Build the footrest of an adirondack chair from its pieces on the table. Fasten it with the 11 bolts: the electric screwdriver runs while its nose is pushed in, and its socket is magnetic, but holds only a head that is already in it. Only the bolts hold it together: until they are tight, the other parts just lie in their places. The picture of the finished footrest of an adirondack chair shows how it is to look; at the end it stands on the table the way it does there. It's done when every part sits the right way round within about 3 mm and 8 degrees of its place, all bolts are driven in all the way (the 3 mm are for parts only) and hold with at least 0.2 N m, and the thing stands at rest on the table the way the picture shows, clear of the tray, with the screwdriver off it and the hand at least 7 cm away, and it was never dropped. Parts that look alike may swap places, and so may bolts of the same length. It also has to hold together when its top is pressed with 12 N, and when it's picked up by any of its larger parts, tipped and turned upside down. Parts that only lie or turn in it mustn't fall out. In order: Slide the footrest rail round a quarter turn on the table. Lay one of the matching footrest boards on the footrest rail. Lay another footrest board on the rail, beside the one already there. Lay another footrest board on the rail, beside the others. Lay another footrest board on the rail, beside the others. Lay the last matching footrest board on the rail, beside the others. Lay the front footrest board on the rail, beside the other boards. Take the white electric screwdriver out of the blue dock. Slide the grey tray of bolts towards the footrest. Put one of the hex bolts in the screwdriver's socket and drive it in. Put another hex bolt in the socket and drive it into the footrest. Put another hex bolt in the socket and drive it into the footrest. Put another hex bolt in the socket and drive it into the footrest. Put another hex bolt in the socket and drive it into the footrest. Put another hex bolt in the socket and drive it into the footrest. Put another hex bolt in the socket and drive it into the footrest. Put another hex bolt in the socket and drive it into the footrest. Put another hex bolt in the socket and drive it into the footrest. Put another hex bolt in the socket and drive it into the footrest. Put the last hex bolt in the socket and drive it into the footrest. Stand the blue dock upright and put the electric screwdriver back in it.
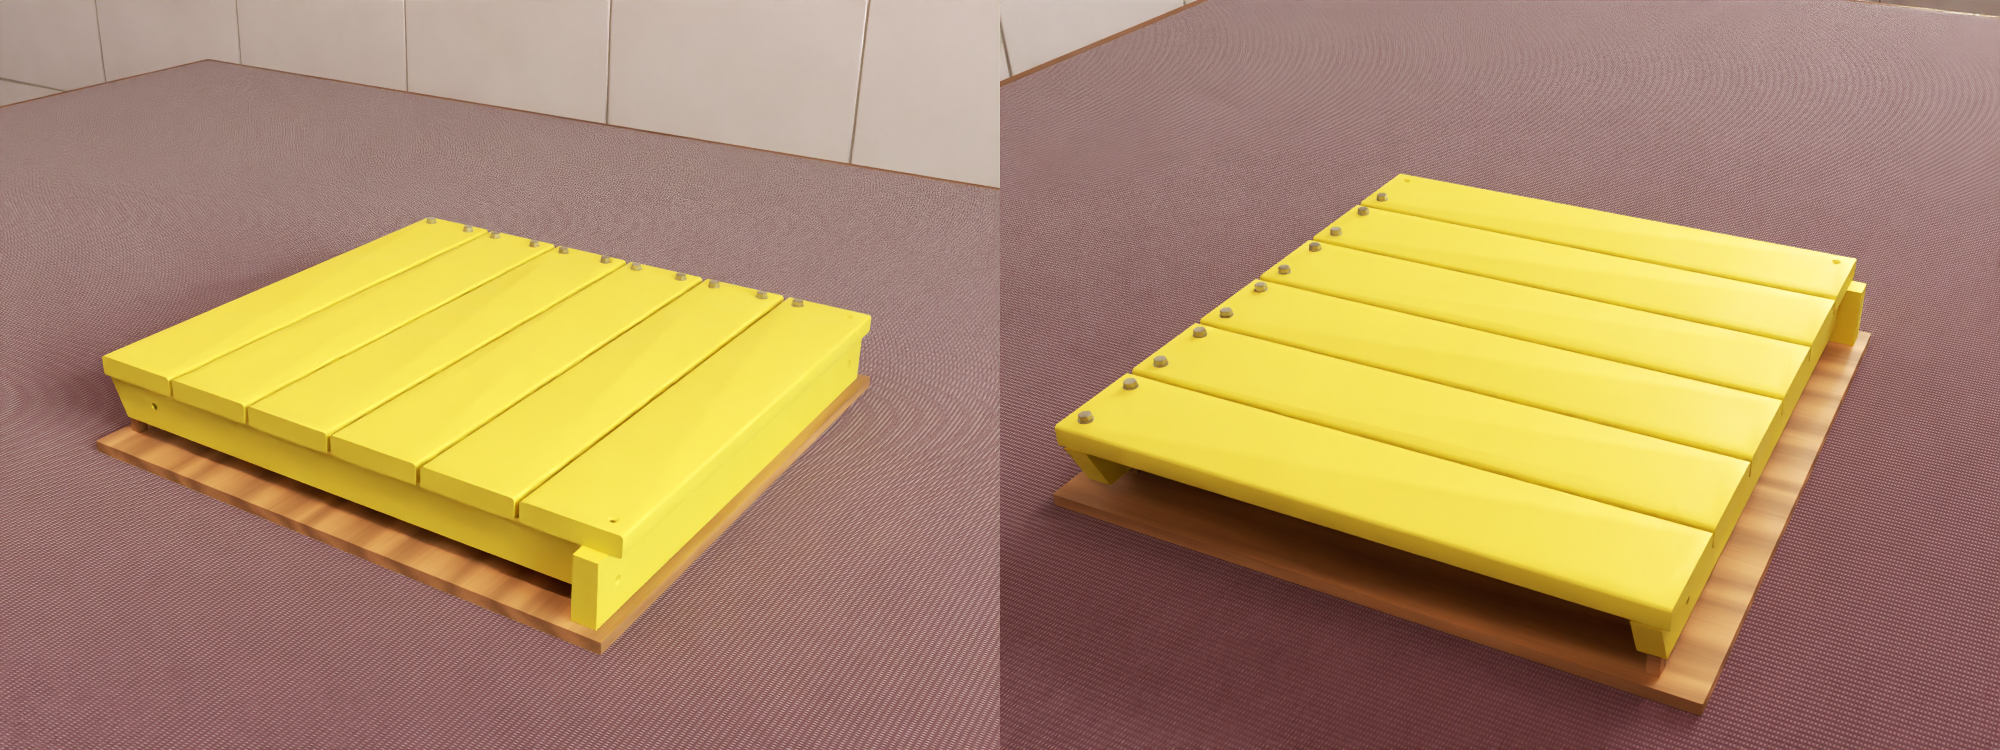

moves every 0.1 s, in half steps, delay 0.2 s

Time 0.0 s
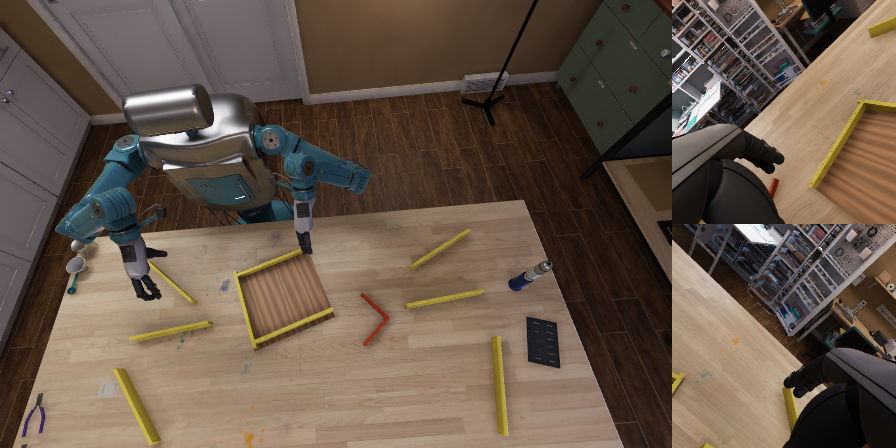C563 R369694314500600500507500400096t515488623i521606624m504606625e307686350 L463715352500600500494500600096t515512623i521394624m504394625e503719405

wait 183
E503500
E521499
E552498
E585497
E608497
E613497
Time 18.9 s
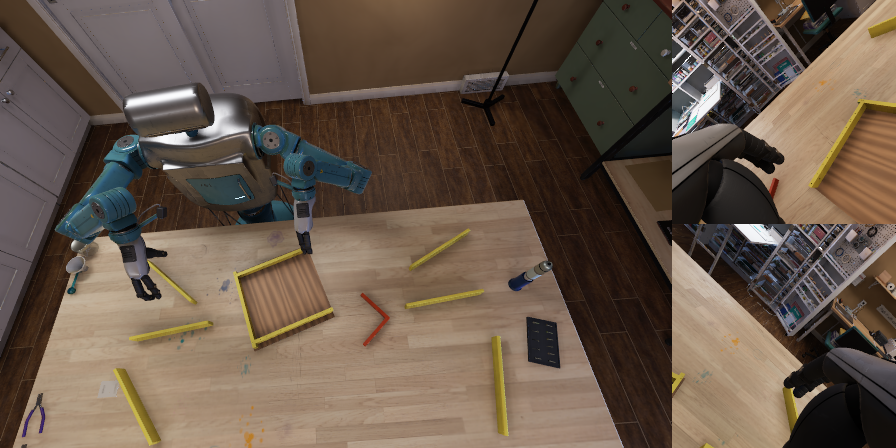C563 R369694314500600500507500400096t515488623i521606624m504606625e307686350 L463715352500600500494500600096t515512623i521394624m504394625e503719405

E598497
E567498
hold
hold
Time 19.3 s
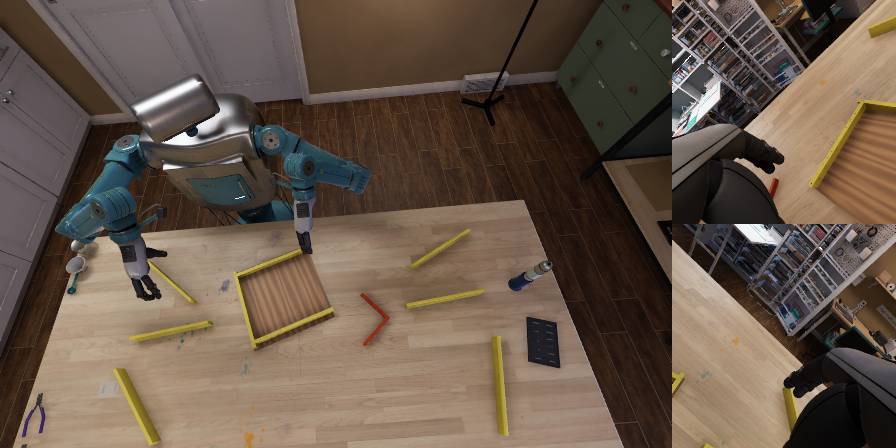C563 R369694314500600500507500400096t515488623i521606624m504606625e307686350 L463715352500600500494500600096t515512623i521394624m504394625e503719405

hold
hold
hold
hold
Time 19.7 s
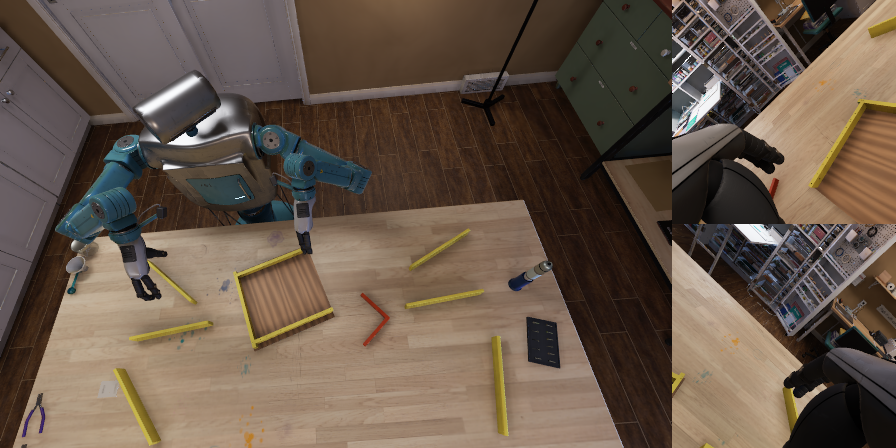C563 R369694314500600500507500400096t515488623i521606624m504606625e307686350 L463715352500600500494500600096t515512623i521394624m504394625e503719405

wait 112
E488500
E461500
E430500
E407500
E403500
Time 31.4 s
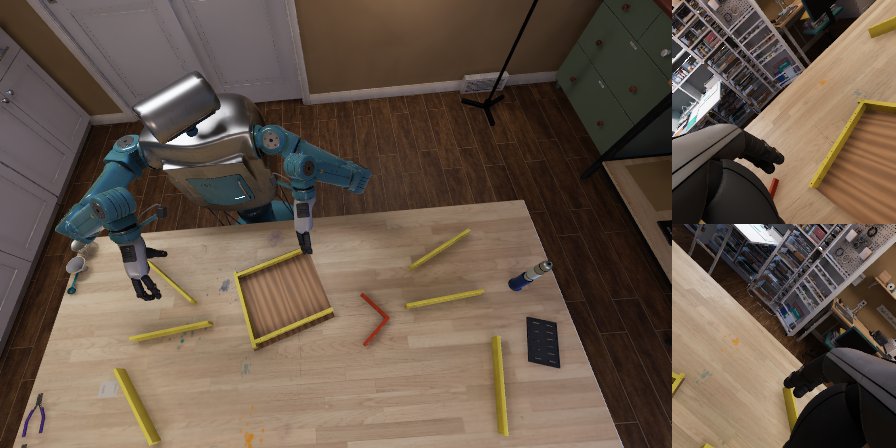C563 R369694314500600500507500400096t515488623i521606624m504606625e307686350 L463715352500600500494500600096t515512623i521394624m504394625e503719405

E420500
E451500
hold
hold
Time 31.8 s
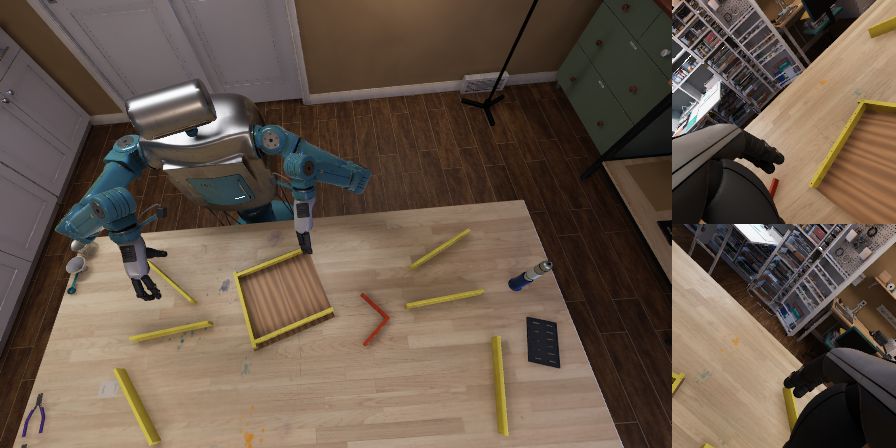C563 R369694314500600500507500400096t515488623i521606624m504606625e307686350 L463715352500600500494500600096t515512623i521394624m504394625e503719405

hold
hold
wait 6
B497498500
B487493500
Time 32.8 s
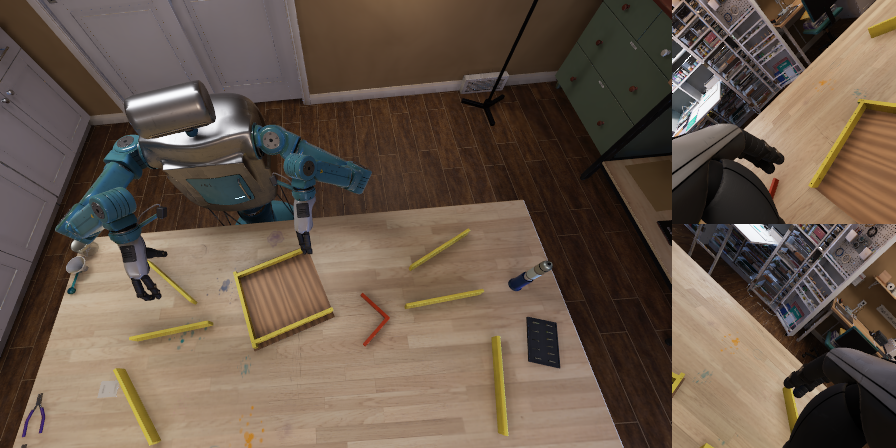C563 R369694314500600500507500400096t515488623i521606624m504606625e307686350 L463715352500600500494500600096t515512623i521394624m504394625e503719405

B473485500
B462479500
B459477500
B463480500
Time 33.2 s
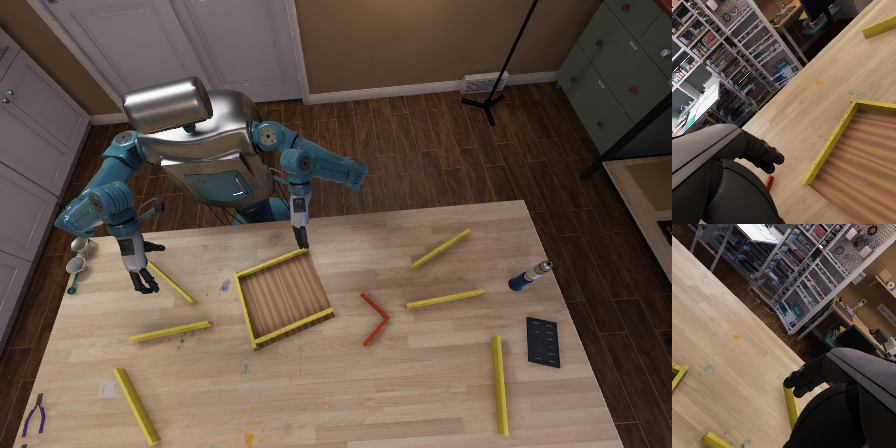C563 R362694324500600500507500400096t515488623i521606624m504606625e301686360 L457715361500600500494500600096t515512623i521394624m504394625e496719415

B473485500
B488493500
hold
hold
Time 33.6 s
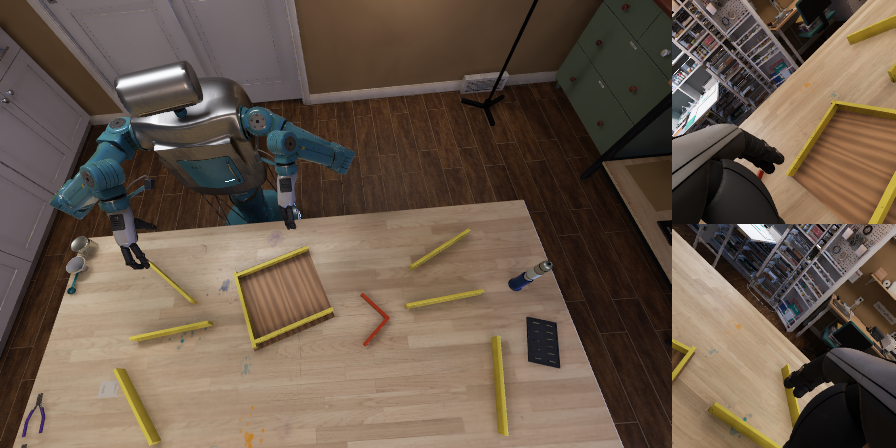C563 R354694337500600500507500400096t515488623i521606624m504606625e293686372 L449715374500600499494501600096t515512623i521394624m504394625e489719427

hold
hold
hold
hold
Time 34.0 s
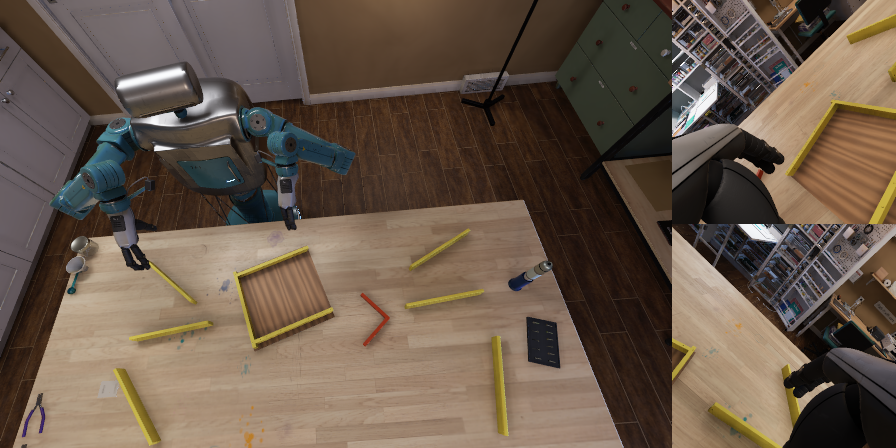C563 R355694335500600500507500400096t515488623i521606624m504606625e294686371 L450715373500600500494500600096t515512623i521394624m504394625e489719426

hold
hold
hold
hold
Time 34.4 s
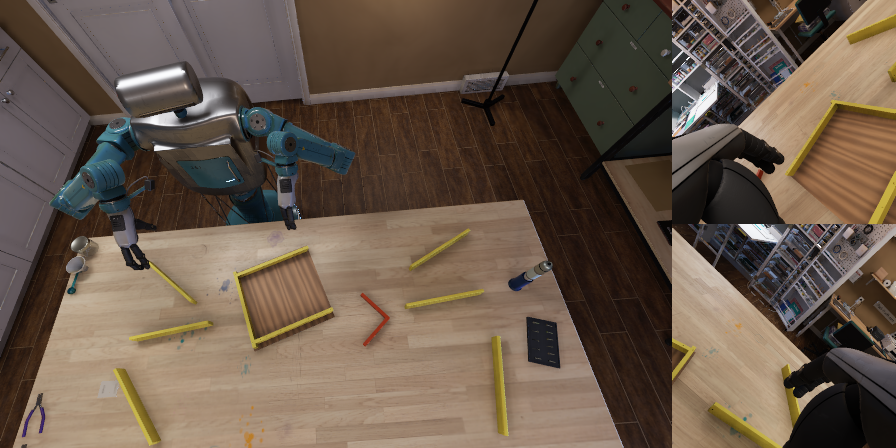C563 R355694335500600500507500400096t515488623i521606624m504606625e294686371 L450715373500600500494500600096t515512623i521394624m504394625e489719426

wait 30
L498502499500502500500
L496506499500506500500e506496510
L493512496500512500500e511492520
L490516493500516500500e513490527
L486522492500524500500e512490530
L482528491500530500500e512492532
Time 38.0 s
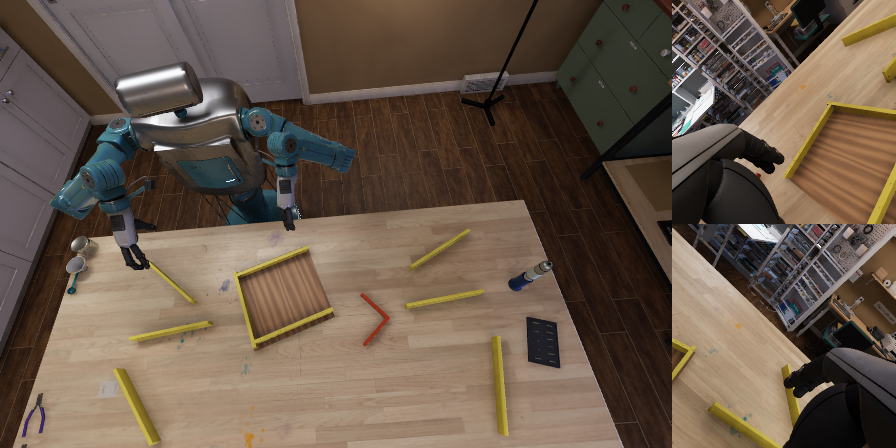C563 R355694335500600500507500400096t515488623i521606624m504606625e294686371 L449717372500600500500500600096t515512623i521394624m504394625e491718429

L477532487499534502500e509494527
L475534485499536502500
L475536485500536500500
L477536485500536500500
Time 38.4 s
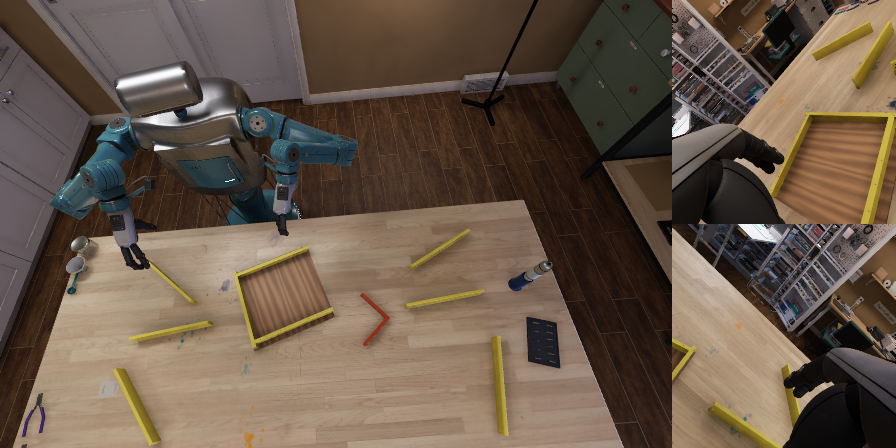C563 R355694335500600500507500400096t515488623i521606624m504606625e294686371 L445723370500600500522500598096t515512623i521394624m504394625e492717434

L477534485500536500500
L477534487499536502500
L475534487499536502500
L477536487500536500500
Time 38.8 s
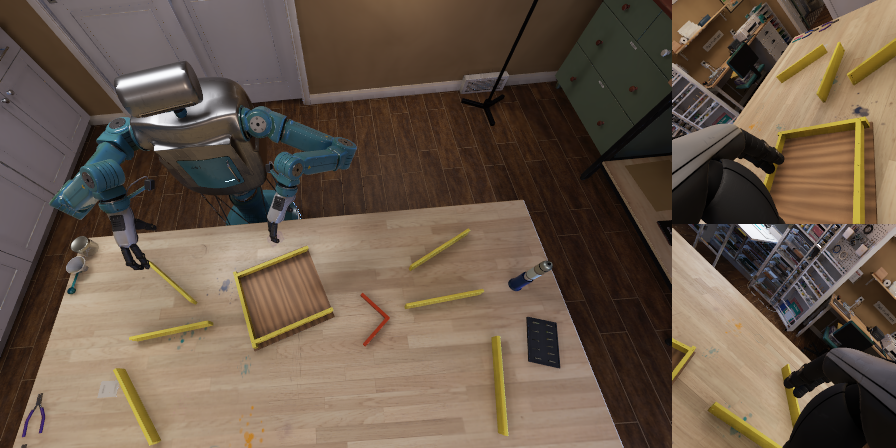C563 R355694335500600500507500400096t515488623i521606624m504606625e294686371 L440730367500600500546500589096t515512623i521394624m504394625e490722432

L475536487500538500500
L475536487498538499500
L477536487498536499500
L477534487500536500500
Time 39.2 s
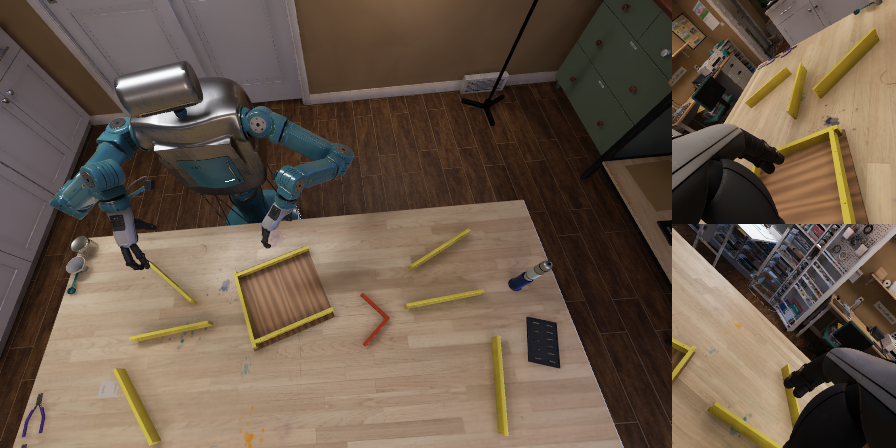C563 R355694335500600500506500400096t515488623i521606624m504606625e294686371 L434738364500600500569500573096t515512623i521394624m504394625e487728429

L475532487500536500500
L475534485500536500500
L477536485500536500500
L477536485500536500500
